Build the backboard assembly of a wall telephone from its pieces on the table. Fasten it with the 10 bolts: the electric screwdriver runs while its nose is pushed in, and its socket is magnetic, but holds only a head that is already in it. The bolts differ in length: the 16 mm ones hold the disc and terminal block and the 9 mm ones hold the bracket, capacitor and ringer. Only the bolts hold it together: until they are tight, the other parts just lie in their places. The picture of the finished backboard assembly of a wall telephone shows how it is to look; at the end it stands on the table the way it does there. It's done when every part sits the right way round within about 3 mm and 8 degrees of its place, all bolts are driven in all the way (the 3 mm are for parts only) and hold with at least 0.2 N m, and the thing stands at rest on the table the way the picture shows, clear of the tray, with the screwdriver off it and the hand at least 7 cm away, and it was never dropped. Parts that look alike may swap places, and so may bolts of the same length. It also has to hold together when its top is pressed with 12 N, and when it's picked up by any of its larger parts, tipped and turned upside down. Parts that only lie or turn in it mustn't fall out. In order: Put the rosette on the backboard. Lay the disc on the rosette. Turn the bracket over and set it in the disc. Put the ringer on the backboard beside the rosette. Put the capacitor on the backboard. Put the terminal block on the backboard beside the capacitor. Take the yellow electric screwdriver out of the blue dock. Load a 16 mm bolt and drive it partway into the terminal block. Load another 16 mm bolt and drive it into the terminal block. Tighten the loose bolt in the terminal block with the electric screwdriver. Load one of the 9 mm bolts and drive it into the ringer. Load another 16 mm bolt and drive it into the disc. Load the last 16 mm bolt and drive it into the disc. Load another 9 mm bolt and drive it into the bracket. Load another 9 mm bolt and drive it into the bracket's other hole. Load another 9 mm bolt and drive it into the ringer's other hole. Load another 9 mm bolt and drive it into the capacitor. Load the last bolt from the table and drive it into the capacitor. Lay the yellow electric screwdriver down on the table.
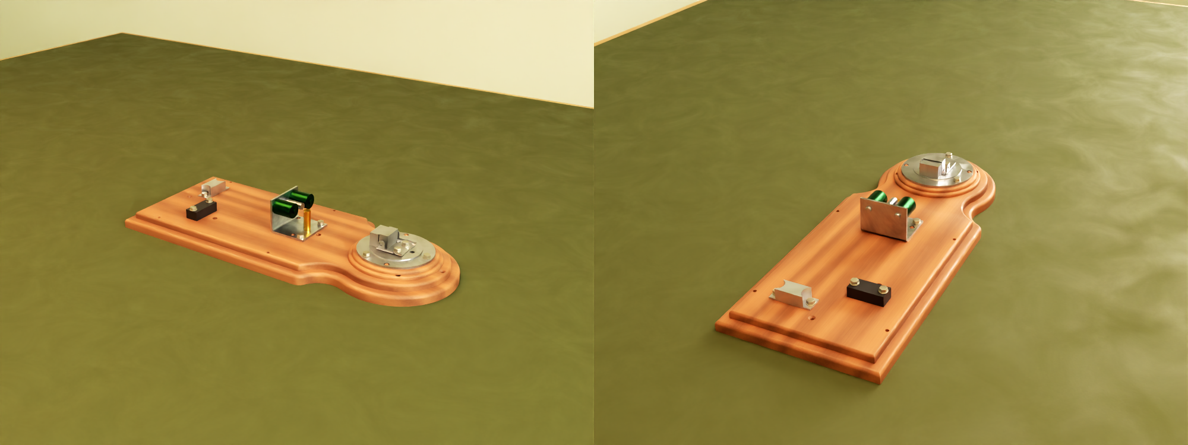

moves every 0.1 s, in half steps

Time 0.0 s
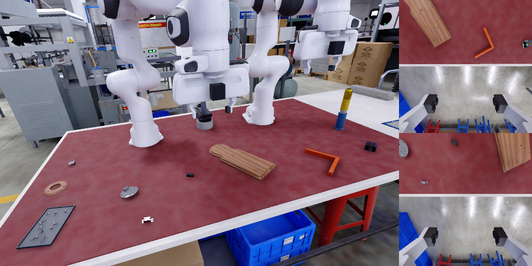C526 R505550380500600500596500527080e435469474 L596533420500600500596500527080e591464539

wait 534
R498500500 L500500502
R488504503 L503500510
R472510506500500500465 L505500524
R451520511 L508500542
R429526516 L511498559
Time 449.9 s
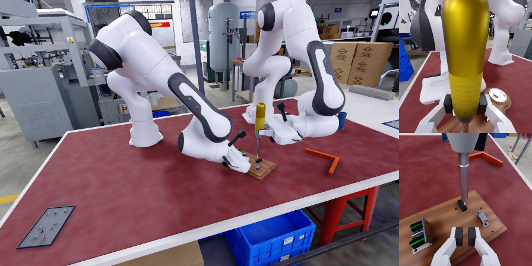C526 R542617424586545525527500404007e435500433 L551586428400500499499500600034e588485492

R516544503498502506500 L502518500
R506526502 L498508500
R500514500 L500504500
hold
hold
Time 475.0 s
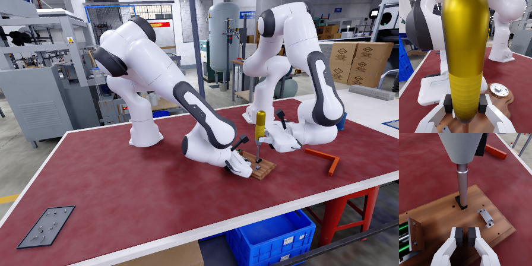C526 R543622425585547524527500404007e439506430 L551593428400499499499500600034e588491487

hold
hold
hold
hold
hold
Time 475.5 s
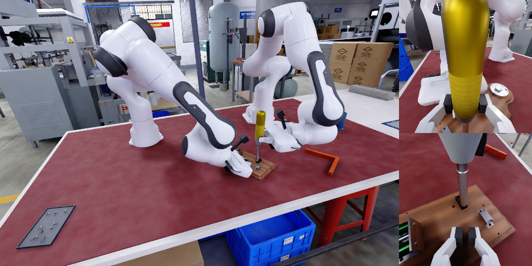C526 R543622425585547524527500404007e439506430 L551593428400499499499500600034e588491487

hold
hold
hold
hold
hold
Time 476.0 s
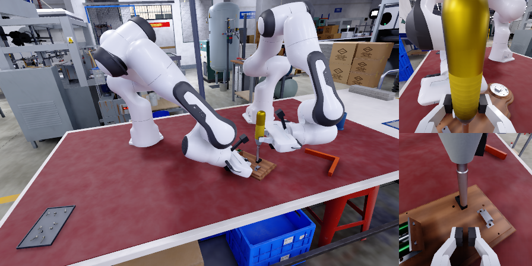C526 R543622425585547524527500404007e439506430 L551593428400499499499500600034e588491487

hold
hold
hold
hold
hold
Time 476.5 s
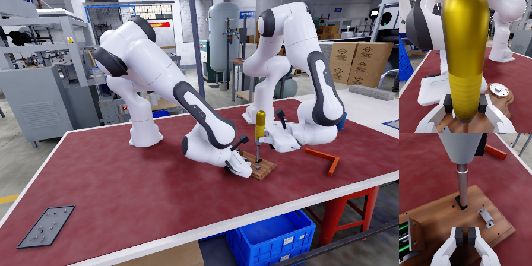C526 R543622425585547524527500404007e439506430 L551593428400499499499500600034e588491487

hold
hold
hold
hold
hold
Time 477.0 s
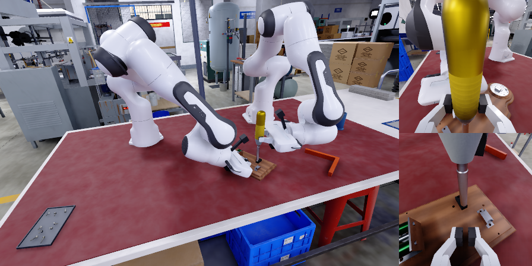C526 R543622425585547524527500404007e439506430 L551593428400499499499500600034e588491487

hold
hold
hold
hold
hold
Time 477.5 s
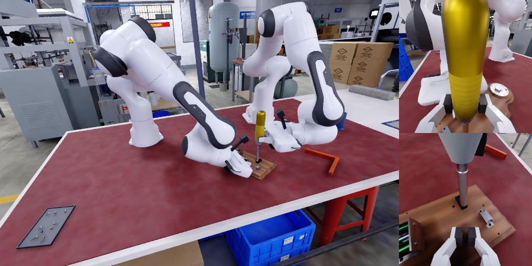C526 R543622425585547524527500404007e439506430 L551593428400499499499500600034e588491487

hold
hold
hold
hold
hold
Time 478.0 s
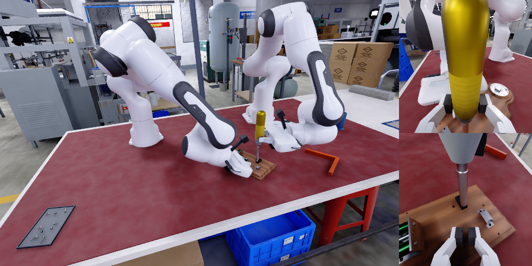C526 R543622425585547524527500404007e439506430 L551593428400499499499500600034e588491487

hold
hold
hold
L502506502
hold
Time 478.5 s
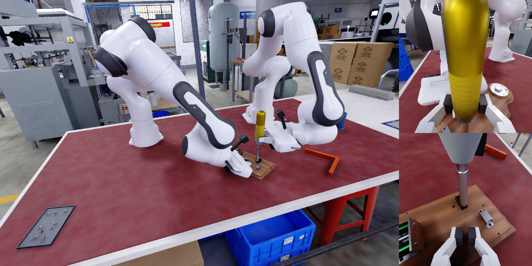C526 R543622425585547524527500404007e439506430 L551593428400499499499500600034e588491487

L502506504
hold
hold
hold
L500504502
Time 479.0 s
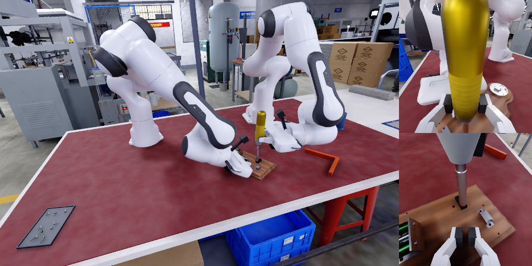C526 R543622425585547524527500404007e439506430 L551594429400499499499500600034e588491487

L500504502
hold
hold
hold
hold
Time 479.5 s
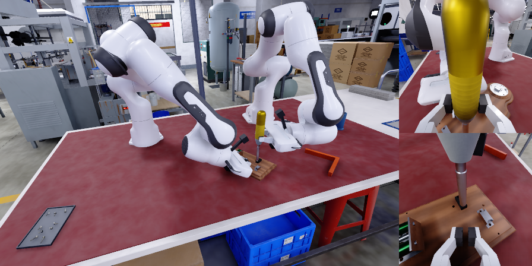C526 R543622425585547524527500404007e439506430 L551593429400499499499500600034e588491487

hold
hold
hold
hold
hold
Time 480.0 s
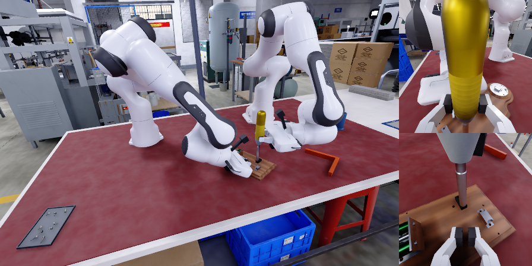C526 R543622425585547524527500404007e439506430 L551594429400499499499500600034e588491487

hold
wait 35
R500500500500500502500
R498500500498500506500
R498500500497500510500
R498502502495500514500
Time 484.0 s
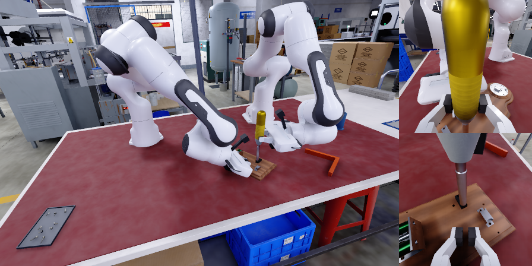C526 R543622425583550523527500404007e440504431 L551594429400499499499500600034e588491487

R498502502497498514500
R498502502497498510500
R498504498498500506500
hold
R500502500
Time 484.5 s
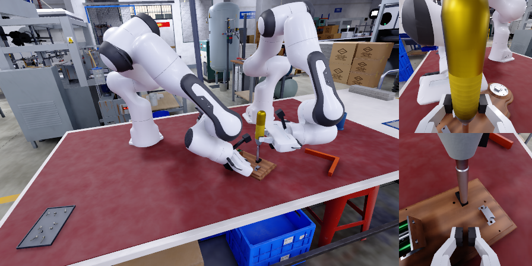C526 R542622425579557523527500404007e442503433 L551594429400499499499500600034e588491487

hold
R500502500
R500502500
hold
hold
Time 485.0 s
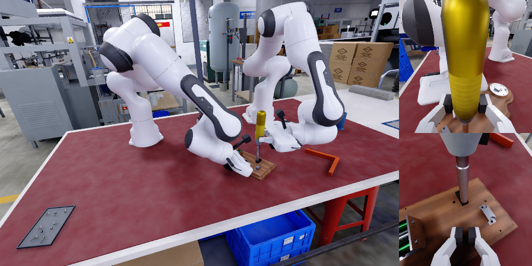C526 R542623425579557523527500404007e442503433 L551594429400499499499500600034e588491487

hold
R500502500
hold
R500502500
hold
hold
hold
R500504500
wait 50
L500502502
L500500502
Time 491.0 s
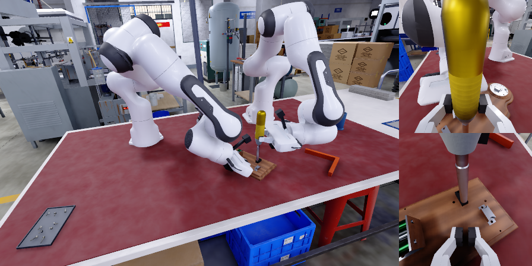C526 R542623425579557523527500404007e442503433 L551593429400499499499500600034e588491487

L500494502
L500490502
L500484500
R498502500 L500482500
R492496498 L500486500
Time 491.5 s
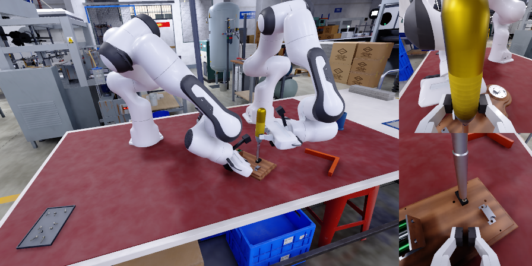C526 R542623425579557523527500404007e442503433 L551590429400500499499499600034e588489489

R484490495498500502500 L502490500
R469484488498500504500
R451482483496498504500
R428486470494498508500
R412492465493496510500
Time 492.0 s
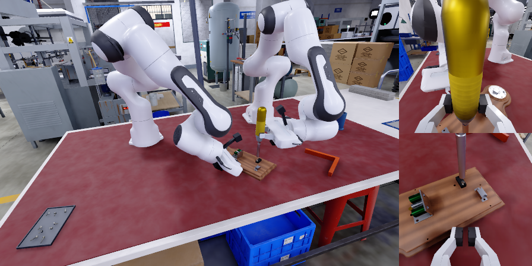C526 R532620421576561521528499404007e437496436 L552590429400500499499500600034e588488489

R403498460493496512500
R399502456493496514500
R405500457493496514500
R407502459491496515500
R410502461491496515500
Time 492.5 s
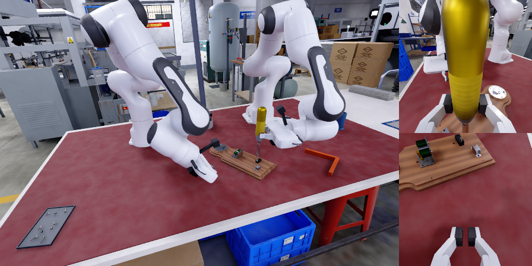C526 R504620409567572519532495406007e430487443 L552590429400500499499500600034e588488489

R405502457491496515500
R401502458493494514500
R399502456493494514500
R397502456491496515500
R399500456491496515500
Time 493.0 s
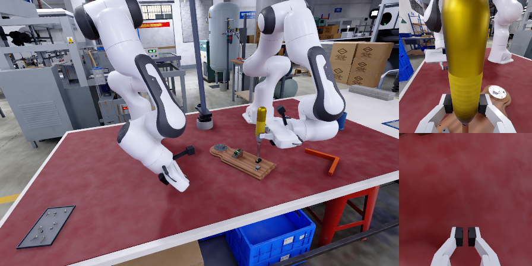C526 R477620398556581516538492408007e425483447 L552590429400500499499500600034e588488489

R403500460493496514500
R408502461493496514500
R405504459493494516500
R401506458493494516500
R401506458493496514500
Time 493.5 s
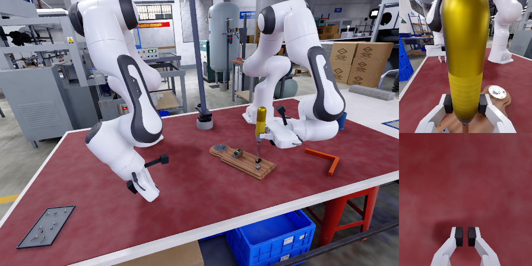C526 R454621388545588513543491410007e420482448 L552590429400500499499500600034e588488489

R401506460493496514500
R405504457493494516500
R407504455493494516500
R407502455493496514500
R403500456493496514500
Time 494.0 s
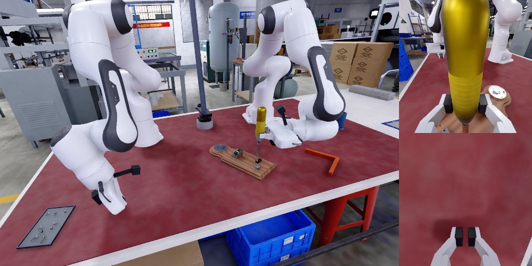C526 R426622375532594509549492413007e416484445 L552590429400500499499500600034e588488490

R401500456493494516500
R401502456493494516500e477514485
R399502458493494516500
R398502460493494514500
R403500460493494514500
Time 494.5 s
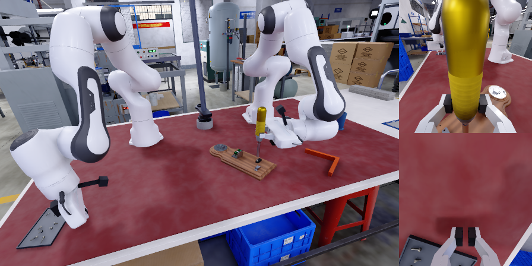C526 R400622364518598505555494417007e410488441 L552590429400500499499500600034e588488490

R408502461495496514500
R409502459495494516500
R405502457495494516500
R409502459493494514500
R418502463495496514500
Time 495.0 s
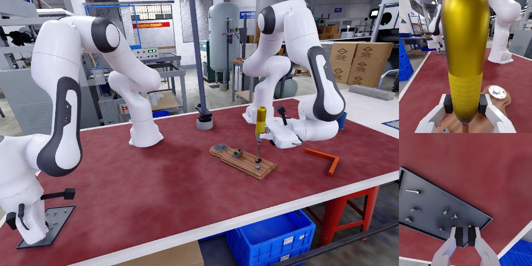C526 R375623353505600502560499420007e406495436 L552590429400500499499500600034e588488490

R438504474497496510500
R459504482496498506500
R479504491
R494504496498500502500
hold
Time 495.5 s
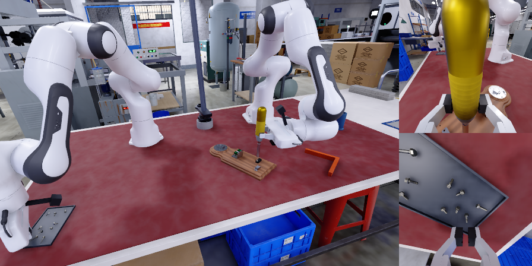C526 R367624350500600500561500421007e404499433 L552590429400500499499500600034e588488490

hold
hold
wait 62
R500502500500496500500
R500506498500490500500
R502510498500486500500
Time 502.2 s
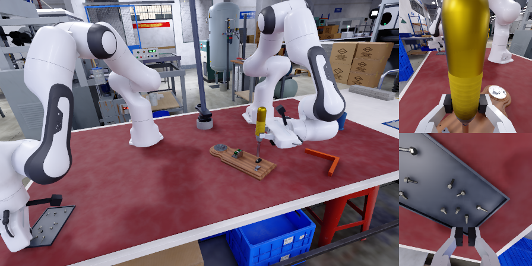C526 R368624350500600500563500422007e403499433 L552590429400500499499500600034e588488490

R502512498500486500500
R502510498500488500500
R500510498500492500500
R500508500500496500500
R498506502
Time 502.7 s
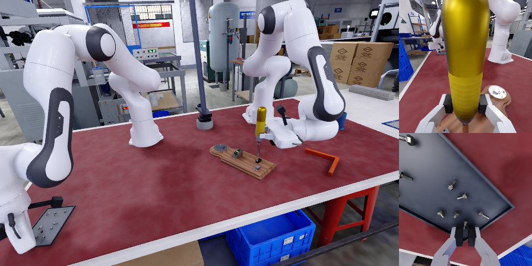C526 R368627349500600500571500430007e402501432 L552590429400500499499500600034e588488490

R498504500
R500504500
R500504500
R500502500
R500502500
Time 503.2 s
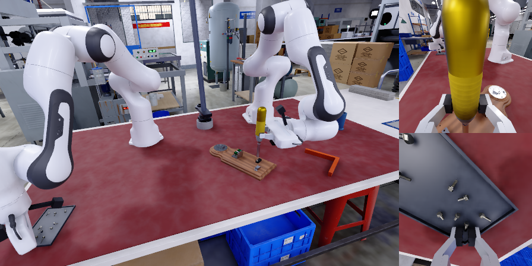C526 R368628349500600500571500429007e402502432 L552590429400500499499500600034e588488490

hold
R500502500
hold
hold
R500500500500500500493
hold
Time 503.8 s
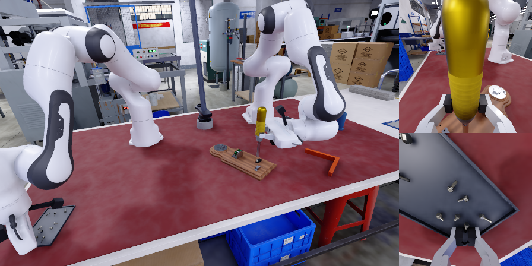C526 R368628349500600500571500429005e402502431 L552590429400500499499500600034e588488490

hold
hold
hold
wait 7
R500498500500500500509
R500494500
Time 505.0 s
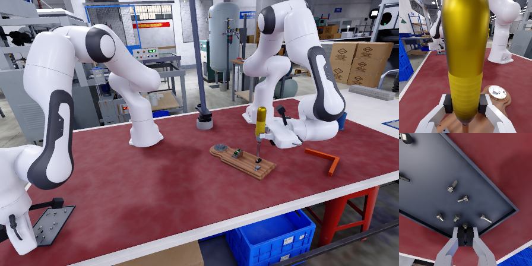C526 R368628349500600500571500429002e402502431 L552590429400500499499500600034e588488490

R500488500
R500480500500500500509
R500478500
R500480500500500500509
R500488500
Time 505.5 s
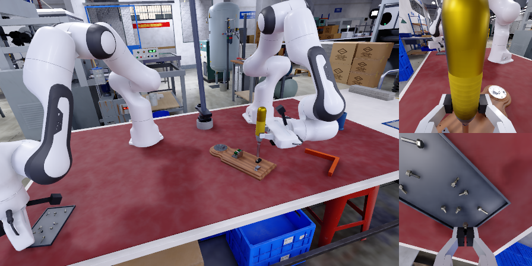C526 R368624349500600500571500429003e403499433 L552590429400500499499500600034e588488489

R500494500
hold
hold
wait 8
R504498502
R514498507502502496500
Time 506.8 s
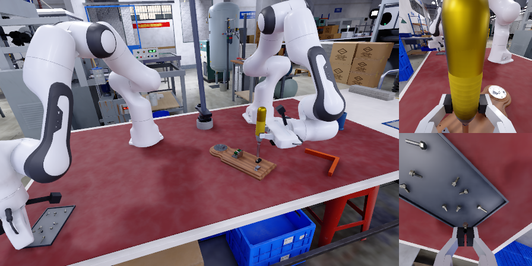C526 R368623350500600500571500429003e403498434 L552590429400500499499500600034e588488490

R529496514503502490500
R545494523505504484500
R564492532507508478500
R585490543510510469500
R595488551512512465500
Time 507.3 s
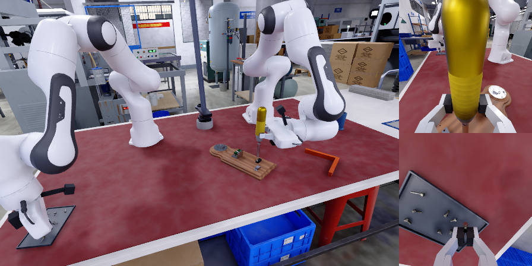C526 R380622355514599504567493426003e403493438 L552590429400500499499500600034e588488489

R597484552514512465500
R597486552516510465500 L498496500
R593486549516510465500 L496486500
R591488547514510465500 L490476499
R593486549516510465500 L476466493
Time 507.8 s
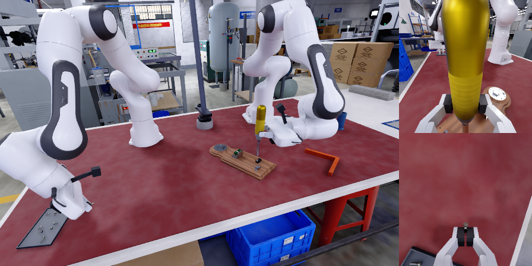C526 R407618370546588513554483418003e403487444 L551587429400499499499499600034e588487491

R595484553518508465500 L455464489
R597482554518508465500 L435466484
R597482554518508465500 L419472481
R593484553518508467500 L405474479
R589486549518508469500 L399474480
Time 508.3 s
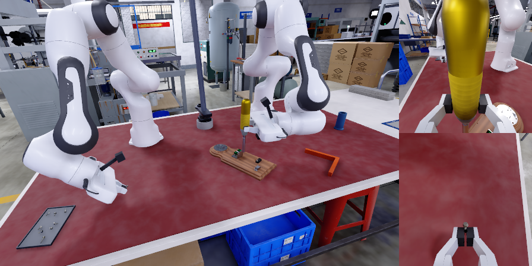C526 R432614384571567520542483411003e404484446 L533579425400499500500499600034e583483496

R589486549518506467500 L397474478e461498512
R591486551520506467500e492508492 L395474478
R589486549520506467500 L395474478
R587484547520504469500 L399474478
R591484551520504467500 L403476478
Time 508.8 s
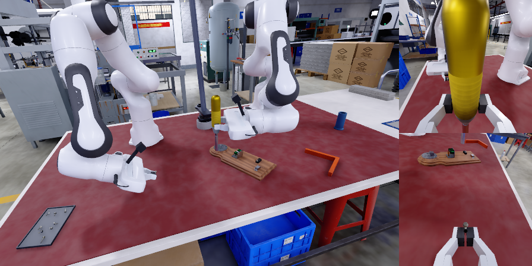C526 R453610396587544525533487407003e403486445 L508573419400499500500499600034e574484497

R593484555520504467500 L411480481
R595486555522504467500 L427488484
R591486551522502467500 L445496489
R581490545518502471500 L461504490
R566494536515502477500 L472506494
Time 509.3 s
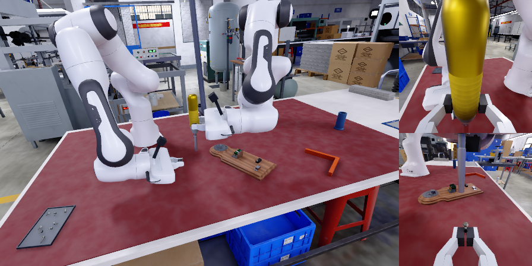C526 R479606410596510527528497404003e403492439 L487570415400500500500500600034e568487496

R548496525511500483500 L484504493498498500500
R531498516507500490500 L492502494
hold
R504500502
hold
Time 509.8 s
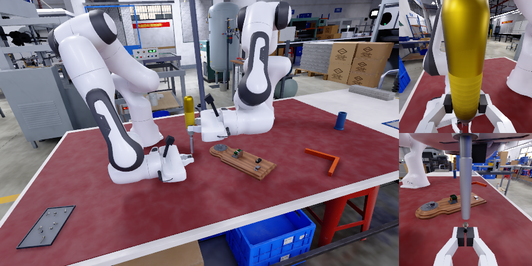C526 R487606414596501527527500404003e404495436 L485571414400500499499500600034e567488495

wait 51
L500500500
L500502500
L500506500
L500508500
R500500500500500498500 L500508500
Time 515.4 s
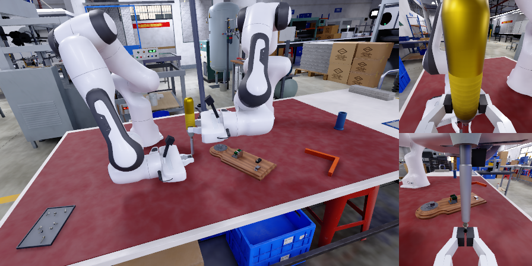C526 R487606414596501527527500404003e404495436 L485573414400500499499500600034e567489495

L500508500
L500510500
R500498500500500500509 L500510500
hold
L500500500
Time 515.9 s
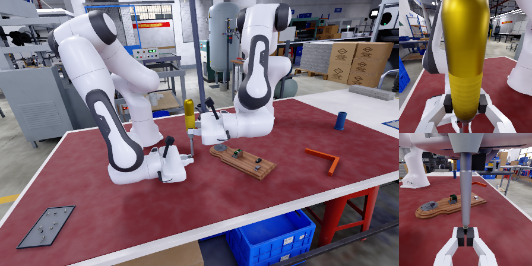C526 R486606414596500527527500404003e404496435 L485574414400499499499500600034e566489494

L500498500
L498494500
L496494500
L494496500
L494500498
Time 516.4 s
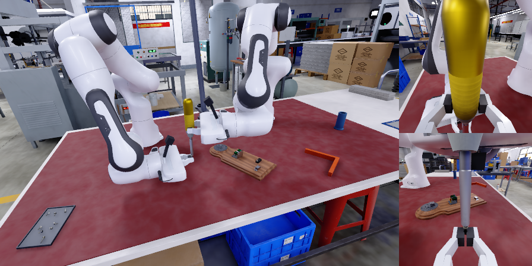C526 R487605414596500527527500404003e404496435 L484573414400500499499500600034e566489494

L498504498
L500506500
L500508500
L500510500
hold
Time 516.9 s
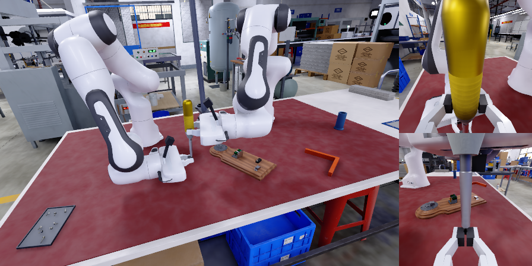C526 R486606414596500527527500404003e404496435 L484574414400499499499500600034e566490493

L502508502
L502508500
L500508500
R500496500 L500504500
L500502502
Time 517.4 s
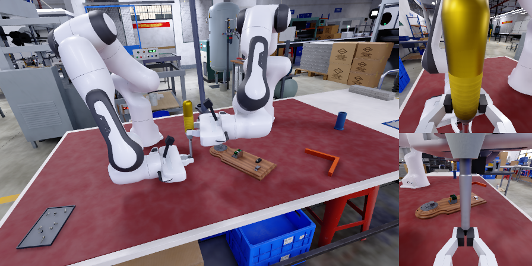C526 R486606414596500527527500404003e404496435 L484575414400499499499500600034e566490493

L502500502
L502500500
hold
L500502500
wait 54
R500500500500500500515
